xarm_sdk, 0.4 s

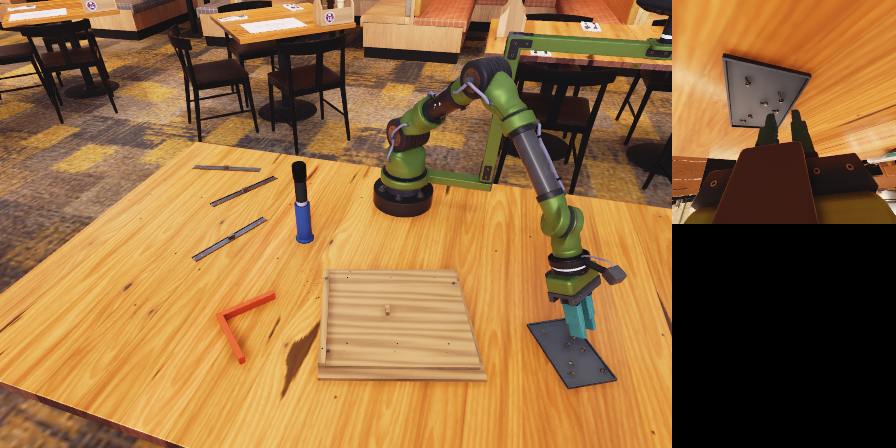R 392 426 44, 27 39 -88, -82 57 0, 22. Camera 1059 164 720, -75 -26 -60, -31 95 -2
arm.set_servo_cartesian([392.3, 426.3, 44.3, -180.0, 28.1, -124.8])
arm.set_gripper_position(199)

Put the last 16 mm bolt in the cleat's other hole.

arm.set_servo_cartesian([392.8, 426.8, 35.2, -180.0, 28.1, -124.8])
arm.set_gripper_position(119)
